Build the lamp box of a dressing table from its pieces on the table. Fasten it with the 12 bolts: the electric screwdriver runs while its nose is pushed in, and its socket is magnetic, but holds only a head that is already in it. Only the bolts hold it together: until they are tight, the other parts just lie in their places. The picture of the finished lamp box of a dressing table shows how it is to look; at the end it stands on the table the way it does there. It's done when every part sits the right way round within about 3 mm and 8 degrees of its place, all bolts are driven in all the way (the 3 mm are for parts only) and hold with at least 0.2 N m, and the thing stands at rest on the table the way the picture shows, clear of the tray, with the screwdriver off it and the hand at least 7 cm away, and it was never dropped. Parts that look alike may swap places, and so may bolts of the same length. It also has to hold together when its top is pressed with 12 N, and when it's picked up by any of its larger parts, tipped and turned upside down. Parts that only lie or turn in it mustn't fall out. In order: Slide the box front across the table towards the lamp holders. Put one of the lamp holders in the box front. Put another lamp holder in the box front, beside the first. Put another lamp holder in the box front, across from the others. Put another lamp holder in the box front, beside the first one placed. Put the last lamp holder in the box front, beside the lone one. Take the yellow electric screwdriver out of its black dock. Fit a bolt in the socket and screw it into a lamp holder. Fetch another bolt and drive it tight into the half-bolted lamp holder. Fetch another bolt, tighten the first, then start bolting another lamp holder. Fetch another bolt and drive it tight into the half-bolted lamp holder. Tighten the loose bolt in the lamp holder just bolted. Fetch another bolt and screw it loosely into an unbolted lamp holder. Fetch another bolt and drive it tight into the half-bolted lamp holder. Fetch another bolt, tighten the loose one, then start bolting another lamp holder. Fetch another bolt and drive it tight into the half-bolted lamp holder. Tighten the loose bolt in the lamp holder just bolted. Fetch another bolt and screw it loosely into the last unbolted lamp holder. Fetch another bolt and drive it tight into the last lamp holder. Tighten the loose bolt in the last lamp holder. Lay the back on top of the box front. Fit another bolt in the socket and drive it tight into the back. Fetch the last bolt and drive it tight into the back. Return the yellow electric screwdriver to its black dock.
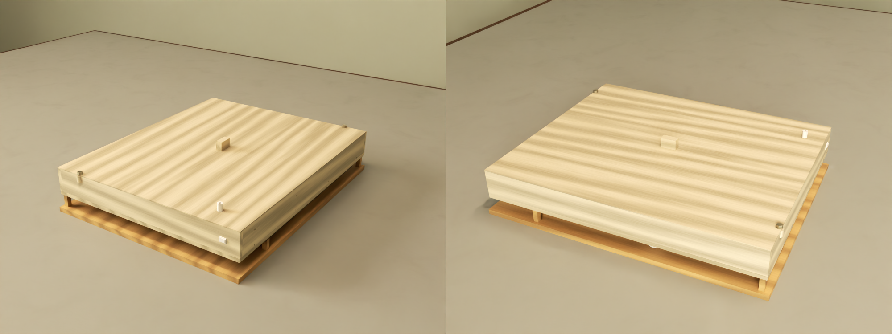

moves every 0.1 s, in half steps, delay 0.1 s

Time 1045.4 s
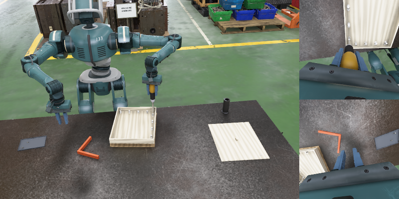C533 R383705525499600503400499495024e334646581 L500709594500600499405500530036e538652660

L498496483500506500500
L496498478500506500500
L497498480500506500500
L499498488
hold
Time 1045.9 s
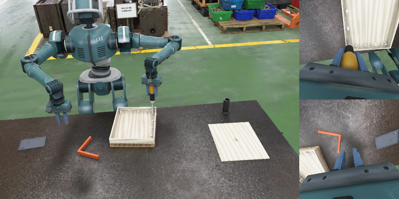C533 R383705525499600503400499495024e334646581 L500709589500600499406500535036e538653656

hold
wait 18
L498500499
L497504501
L499506502
L501506503
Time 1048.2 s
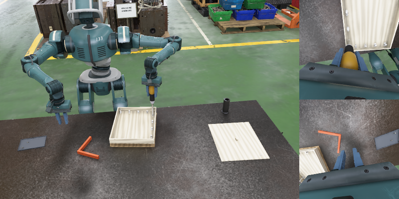C533 R383705525499600503400499495024e334646581 L500709589500600499406500535036e537653655

L499506502
L499508502
L500508500
L500510500
L500498500
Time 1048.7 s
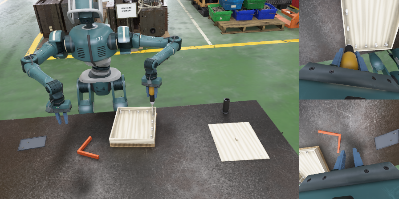C533 R383705525499600502400499495024e334646581 L500711590500600499406500535036e537653655

hold
hold
hold
hold
hold
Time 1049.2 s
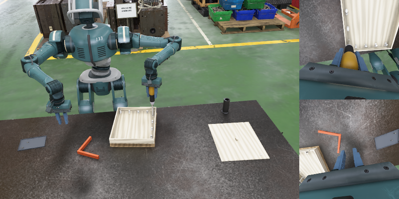C533 R383705525499600503400499495024e334646581 L500711590500600499406500535036e537653656

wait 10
L500496500
L500494500
L500494500
L500494500
L500494500
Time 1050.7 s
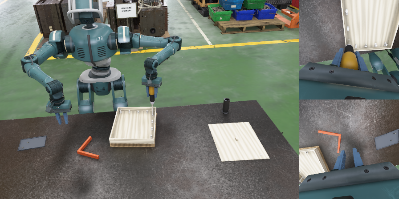C533 R383705525499600503400499495024e334646581 L500710590500600499406500535036e537653655

hold
hold
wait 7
L500500500
L499502497
L499504497
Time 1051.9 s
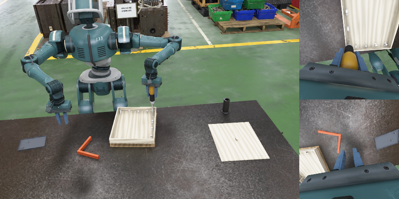C533 R383705525499600503400499495024e334646581 L500710590500600499406500535036e537653655

L501506498
L502506501
L499504502
L499504502
L500504500
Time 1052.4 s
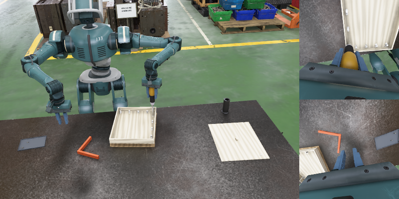C533 R383705525499600503400499495024e334646581 L500712589500600499406500535036e537654655

hold
hold
hold
hold
hold
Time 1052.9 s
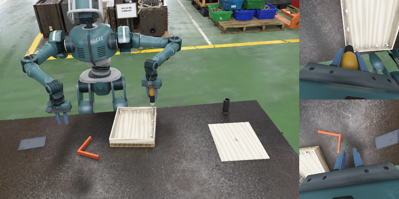C533 R383705525499600502400499495024e334646581 L500712589500600499406500535036e537654655

hold
hold
hold
hold
hold
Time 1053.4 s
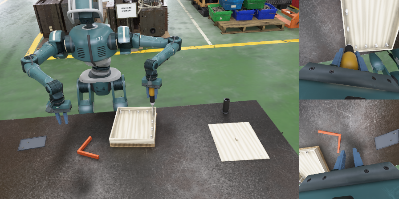C533 R383705525499600503400499495024e334646581 L500712589500600499406500535036e537654655

hold
hold
hold
L500504500
L500506500
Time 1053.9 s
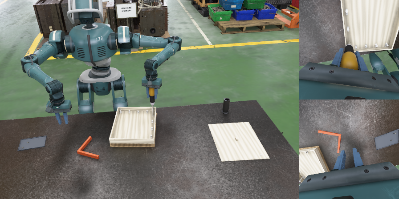C533 R383705525499600503400499495024e334646581 L500712589500600499406500535036e537654655

L500508500
L498510499
L498512499
L498514499
L500512500
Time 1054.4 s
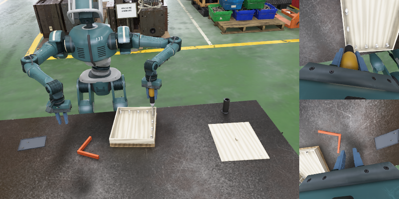C533 R383705525499600502400499495024e334646581 L500713589500600500406500535036e537654655

hold
hold
hold
hold
hold
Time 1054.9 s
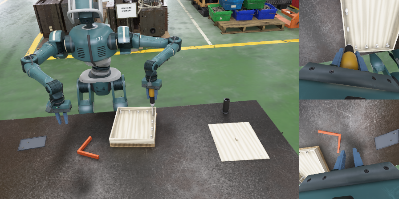C533 R383705525499600502400499495024e334646581 L500713589500600499406500535036e537654655

hold
hold
hold
hold
hold
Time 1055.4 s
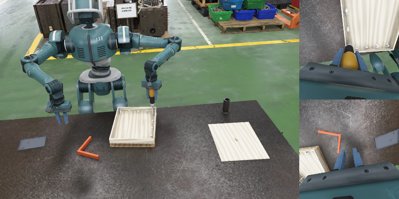C533 R383705525499600502400499495024e334646581 L500714589500600499406500535036e537654655

hold
hold
hold
hold
hold
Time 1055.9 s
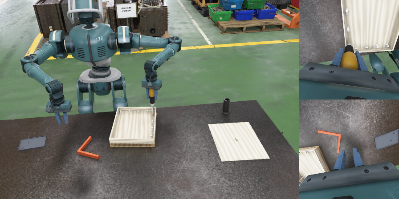C533 R383705525499600502400499495024e334646581 L500714589500600499406500534036e537654655

hold
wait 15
L500506500499498502500
L500502500
L500498500500496500500
L500496500500494500500
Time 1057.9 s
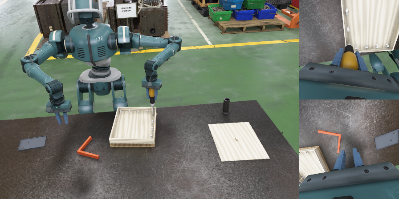C533 R383705525499600502400499495024e334646581 L500713589500600499406500534036e537654655

L500494500
L500488500500496500500
L500486500
hold
hold
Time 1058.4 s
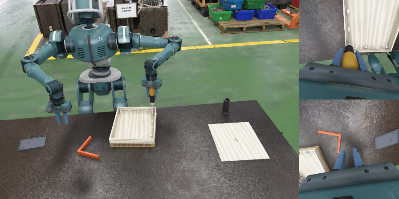C533 R383705525499600503400499495024e334646581 L500711589500600499405500530036e537654655

hold
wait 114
L500496500
L497488501
L497476501
L498456499
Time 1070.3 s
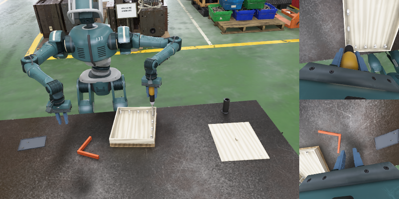C533 R383705525499600503400499495024e334646581 L500710589500600499405500530036e537654655

L498440495
R500498500 L503432486
L508434472500496500500
L511454449500492500500
L512476430500490500500
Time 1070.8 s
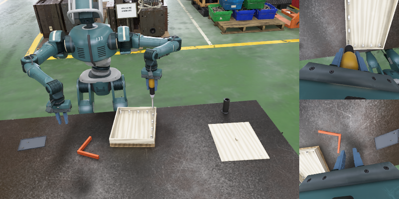C533 R383705525499600503400499495024e334646581 L501694585500600499404500528036e537652652

R501500498 L514488417500488500500
R501498498 L516488413500488500500
R500498500499500497500 L515484415501488498500e470496428
L513482414501486498500
L514484413499488497500
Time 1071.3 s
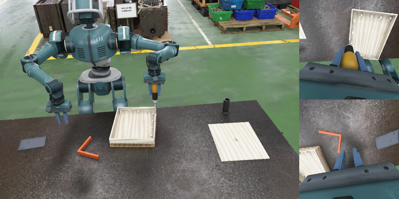C533 R383704525500600502400500495024e334646581 L505691563500600501402500517036e531653633

L513488419498490499500
R500500500 L511492440498492499500
L508494463498494499500
L504496484
hold
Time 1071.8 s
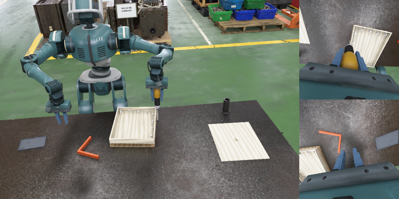C533 R383704524500600502400500495024e334646581 L507688547500600501400500509036e522652619

hold
hold
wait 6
B500502500
B500504500
B500505500
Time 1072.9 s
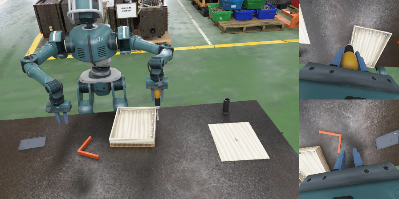C533 R384704524500600502400500495024e334646581 L508688547500600500400500510036e522652618

B500506500
B500508500
B500510500
B500511500
B500513500
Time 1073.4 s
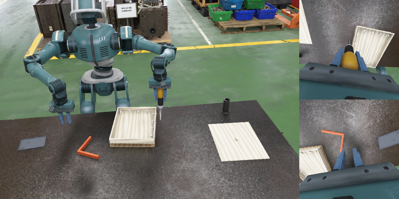C533 R388704525500600502400500495024e338646582 L512688547500600500400500509036e526652619

B500514500
B500515500
B500517500
B500519500
B500520500
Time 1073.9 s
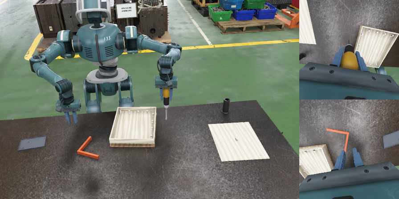C533 R396704525500600502400500495024e346646582 L520688547500600500400500510036e534652619

B500521500
B500522500
B500524501
B500525501
B500527500
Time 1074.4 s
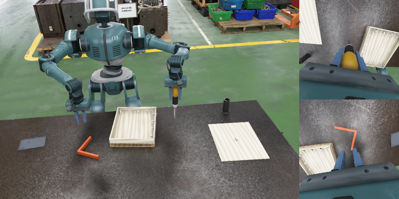C533 R409704526500600502400500495024e358646583 L533688549500600500400500509036e545652620

B499528500
B499529500
B500530500
B500531500
B500532500
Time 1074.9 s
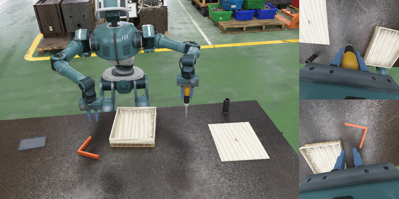C533 R424704528500600502400500495024e373646585 L548688550500600500400500509036e561652622

B500533500
B500534500
B500534500
B500535501
B500536501
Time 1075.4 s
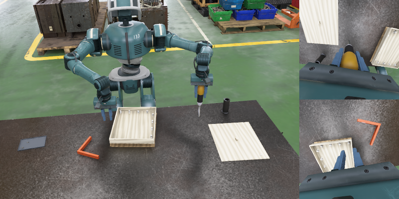C533 R443704529500600502400500495024e391646586 L567688551500600500400500509036e579652623

B500537500
B500538500
B500539500
B500539500
B500539500
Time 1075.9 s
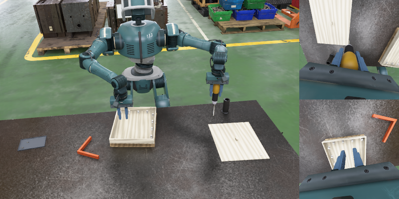C533 R464704531500600502400500495024e412646587 L587688553500600500400500509036e599652625

B499539500
B499540500
B500541501
B500541501
B500541500
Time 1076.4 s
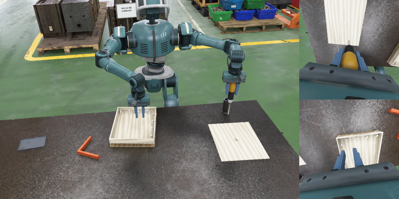C533 R486704533500600502400500495024e433646589 L609688555500600500400500509036e621652627

B500541500
B500541500
B500541500
B500541500
B500541500
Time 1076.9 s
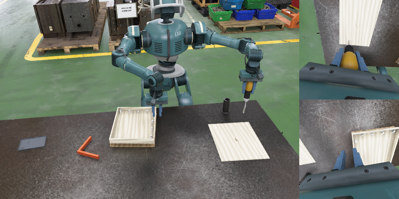C533 R508704534500600502400500495024e456646591 L632688557500600500400500509036e643652629

B500541500
B500541501
B500540501
B499540500
B499540500
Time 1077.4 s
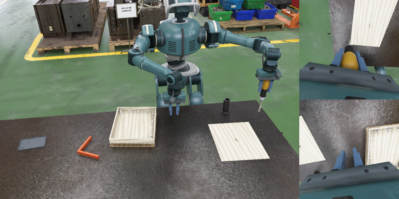C533 R530704536500600502400500495024e478646593 L654688559500600500400500509036e666652631

B500539500
B500538500
B500538500
B500537500
B500537500
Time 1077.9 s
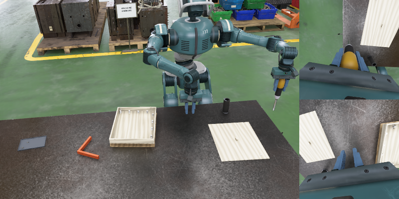C533 R551704538500600502400500495024e499646595 L675688561500600500400500509036e687652633

B500536501
B500535501
B500534500
B500533500
B500532500
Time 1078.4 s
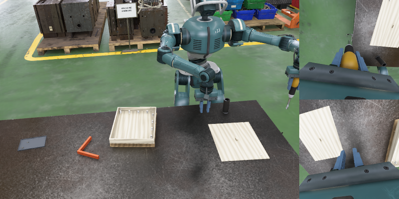C533 R571704540500600502400500495024e519646596 L695688563500600500400500509036e706652635

B500531500
B500531500
B500530500
B500528500
B499526500
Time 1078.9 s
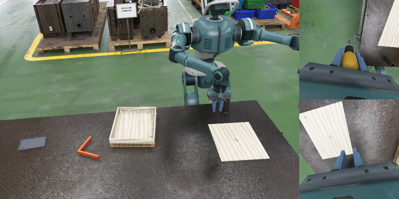C533 R587704541500600502400500495024e536646598 L711688564500600500400500509036e723652636

B499525500
B500525500
B500524501
B500522501
B500520500
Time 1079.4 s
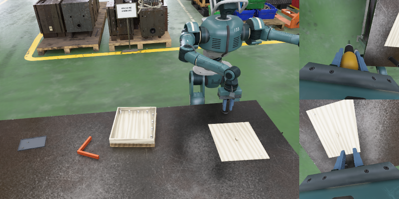C533 R601704542500600502400500495024e550646599 L725689565500600501400500509036e737652637

B500519500
B500518500
B500516500
B500514500
B500513500
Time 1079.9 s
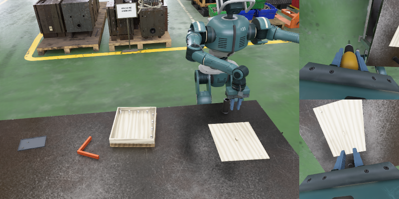C533 R611704543500600502400500495024e560646600 L735688566500600500400500509036e747652638

B500512500
B500511500
B500509500
B500507500
B500505500
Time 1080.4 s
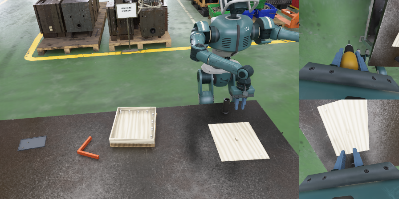C533 R617704544500600502400500495024e566646600 L740688567500600500400500509036e753652639

B500504500
hold
hold
hold
hold
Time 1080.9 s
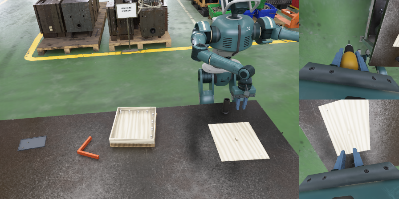C533 R618704544500600502400500495024e568646600 L742688567500600500400500509036e755652639

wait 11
R500502500 L500500500
R500510500 L500508500
R500524500e500526500 L500522500e500526500
R500540500e500544500 L500538500e500544500
R500552500e500554500 L500550500e500554500
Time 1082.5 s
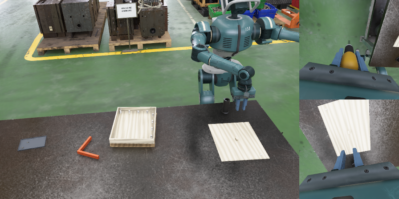C533 R618707544500600502400500495024e568648600 L742691567500600500400500509036e755654639

R500556500e500558500 L498554499e500558500
R499558502e500560500 L497556501e500560500
R500556500e500556500 L499554502e500556500
R500548500e500548500 L500544500e502548501
R500532500 L500532500
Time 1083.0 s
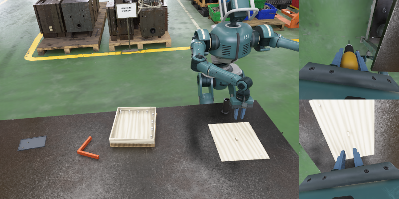C533 R618722544500600502400500495024e568664600 L742706567500600500400500509036e755669639

R500516500 L500514500e501518498
hold
hold
hold
hold
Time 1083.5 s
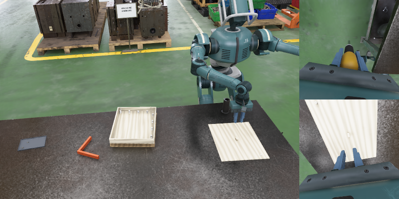C533 R618727544500600502400500495024e568669600 L742711567500600500400500509036e755674639

hold
hold
R499500502
hold
hold
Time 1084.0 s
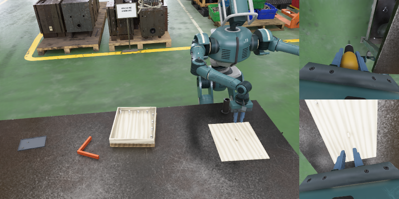C533 R618727544500600502400500495024e568669600 L742711567500600500400500509036e755674639

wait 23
R500500500500500500497
R498510495500500500507
R498526487
R496552478
R496572469
R498580470500502500500
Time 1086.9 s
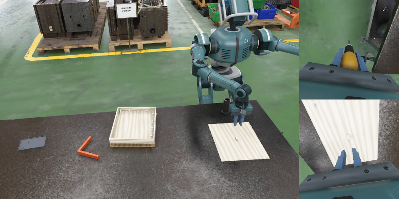C533 R617733541500600502400500495021e570672600 L742711567500600500400500509036e755674639

R497576476
R497562485
R497544492
R500524496
R501512498
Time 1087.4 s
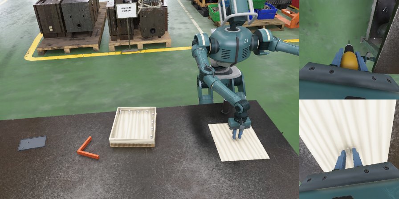C533 R617751536500600503400500495021e581682600 L742711567500600500400500509036e755674639

hold
hold
R500498500500500500479
hold
hold
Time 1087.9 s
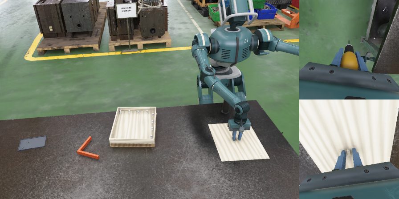C533 R617752535500600503400500495019e582683601 L742711567500600500400500509036e755674639

hold
hold
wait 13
R500492500 L500488500
R500476500e496474500 L500474500e500476500
R500458500e497456501 L499456502e500456500
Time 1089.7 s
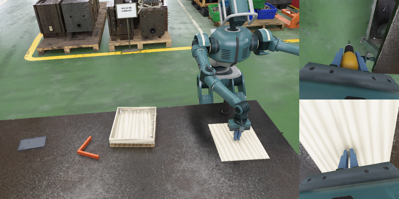C533 R617752535500600503400500495007e582683601 L742710567500600501400500509036e755674639

R499448502e499448502 L499448502e501446503
R499450502e501450503 L499448502e500448500
R500456500e501454503 L500454500e500454500
R500468500e501466503 L500466500
R500484500 L500484500
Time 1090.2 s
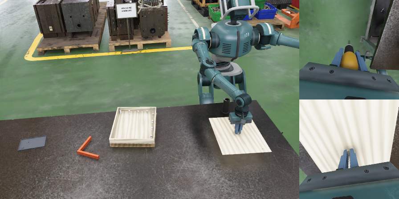C533 R617739535500600503400500495007e582670600 L742698567500600500400500509036e755661639

hold
hold
R500498500
hold
hold
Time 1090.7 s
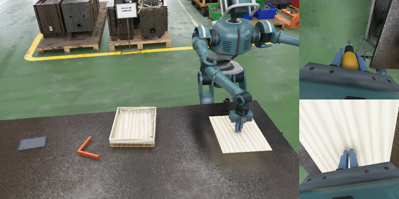C533 R617737535500600503400500495007e582668600 L742696567500600501400500509036e755659639

hold
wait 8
R500494500
R498486499
R497470501 L500496500
R499450502 L499494502
